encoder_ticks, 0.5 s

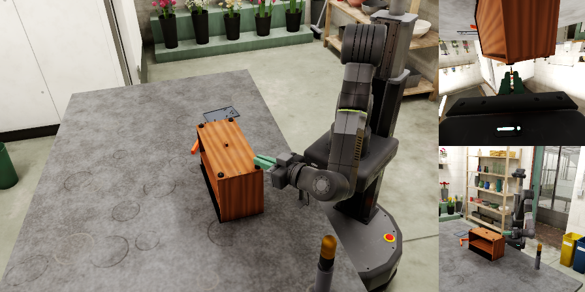R joints -23 45 94 -66 100 -37, 535 -46 213, -3 -99 -14, 100 -3 0, 6. Torso joints 355. Base. Camera 1167 478 867, -55 -60 -59, -69 72 -8
1789,2564,3121,1300,3182,1628,6,355,0,0,2048

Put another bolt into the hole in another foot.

1789,2570,3127,1301,3177,1640,0,355,0,0,2048
